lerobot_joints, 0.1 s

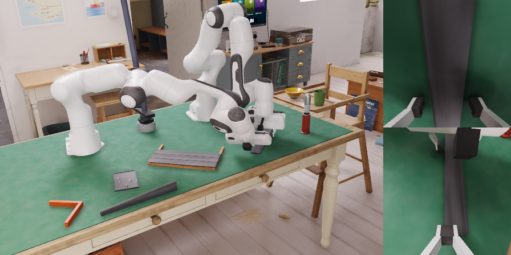R joints 36 76 19 48 27 54 75, 573 273 40, -33 55 -77, 79 60 9, 0. L joints 0 24 -7 150 19 6 -78, 469 444 15, 2 2 -100, -80 -61 -3, 66. Camera 1823 -745 797, -81 45 -38, 51 86 -5
{"right_j1.pos": 35.5, "right_j2.pos": 75.6, "right_j3.pos": 18.6, "right_j4.pos": 47.7, "right_j5.pos": 26.9, "right_j6.pos": 54.2, "right_j7.pos": 75.0, "right_grip.pos": 0, "left_j1.pos": -0.2, "left_j2.pos": 23.6, "left_j3.pos": -6.7, "left_j4.pos": 149.9, "left_j5.pos": 19.3, "left_j6.pos": 5.7, "left_j7.pos": -78.4, "left_grip.pos": 82}

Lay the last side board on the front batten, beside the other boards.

{"right_j1.pos": 35.5, "right_j2.pos": 75.6, "right_j3.pos": 18.6, "right_j4.pos": 47.8, "right_j5.pos": 26.9, "right_j6.pos": 54.1, "right_j7.pos": 75.0, "right_grip.pos": 1, "left_j1.pos": 1.2, "left_j2.pos": 23.9, "left_j3.pos": -7.0, "left_j4.pos": 149.2, "left_j5.pos": 19.1, "left_j6.pos": 6.0, "left_j7.pos": -77.2, "left_grip.pos": 82}
